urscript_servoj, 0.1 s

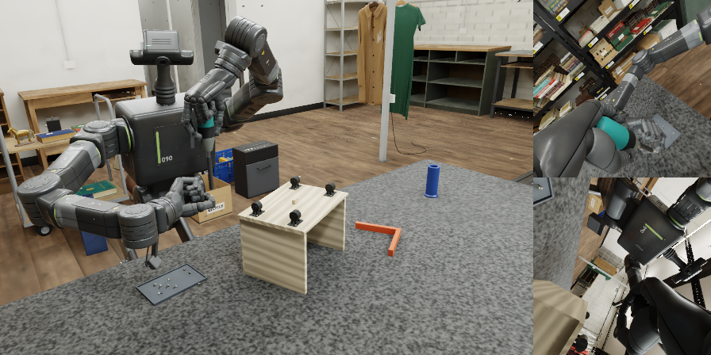R joints 88 40 -78 69 -11 90 5, 521 -89 214, 15 99 -7, -99 16 4, 0, tips 18 39 106, 19 51 108, 7 44 66, -10 42 59, -21 41 54. L joints 125 -3 -76 39 124 -91 -42, 525 -99 377, -1 0 -100, 11 99 0, 29, tips 16 -23 124, 24 -67 125, 6 -67 125, -10 -43 56, -22 -42 51. Torso joints 179. Base. Camera 1336 -492 600, -77 53 -35, 57 82 -4
servoj([1.5358, 0.7040, -1.3669, 1.2112, -0.2006, 1.5735, 0.0807]) # right
rq_move(255) # right
set_thumb([0.018, 0.039, 0.106]) # right
set_index([0.019, 0.051, 0.108]) # right
set_middle([0.007, 0.044, 0.066]) # right
set_ring([-0.010, 0.042, 0.059]) # right
set_little([-0.021, 0.041, 0.054]) # right
servoj([2.1786, -0.0506, -1.3222, 0.6845, 2.1695, -1.5862, -0.7351]) # left
rq_move(178) # left
set_thumb([0.016, -0.023, 0.124]) # left
set_index([0.024, -0.067, 0.125]) # left
set_middle([0.006, -0.067, 0.125]) # left
set_ring([-0.010, -0.043, 0.056]) # left
set_little([-0.022, -0.042, 0.051]) # left
set_torso([0.179])
set_base([0.000, 0.000, 0.0000])

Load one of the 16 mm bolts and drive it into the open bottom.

set_thumb([0.018, 0.041, 0.105]) # right
set_index([0.020, 0.049, 0.106]) # right
servoj([2.1696, -0.0558, -1.3238, 0.6841, 2.1638, -1.5784, -0.7376]) # left
rq_move(217) # left
set_thumb([0.019, -0.050, 0.116]) # left
set_index([0.021, -0.052, 0.120]) # left
set_middle([0.006, -0.055, 0.121]) # left
set_ring([-0.010, -0.042, 0.056]) # left
set_little([-0.021, -0.041, 0.051]) # left
set_base([0.000, 0.000, -0.0004])
